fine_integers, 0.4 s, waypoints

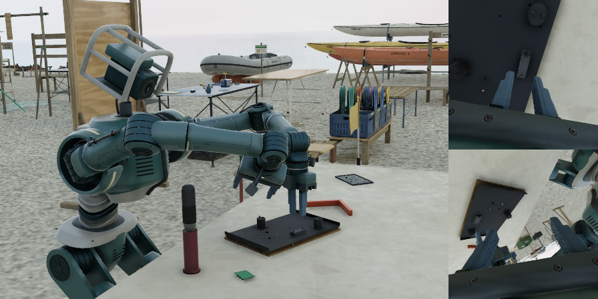R 485 -86 977, -51 55 -67, -86 -40 33, 81. L 526 146 853, 1 1 -100, 91 -40 0, 29. Base. Camera 1066 -1399 1379, -44 87 -20, 90 45 -3
48492,-8614,97701,-22022,16284,12053,8122,52613,14614,85259,-26292,-17114,-168,2893,0,0,0

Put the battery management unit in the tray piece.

47471,-11120,96724,-23772,12737,10650,8203,52602,14604,85204,-26223,-17058,-28,2893,-8,12,0
